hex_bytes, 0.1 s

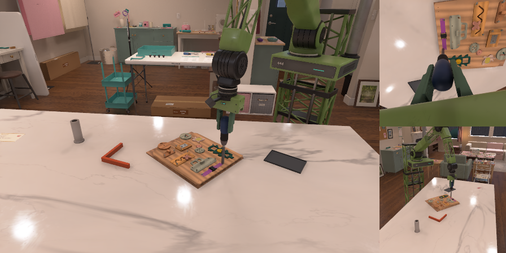R 129 422 794, 0 100 -1, -80 0 60, 34. Base. Camera 593, 0 45 89, 100 0 0

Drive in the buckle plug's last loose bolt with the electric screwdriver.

800800800800800800C58800800800
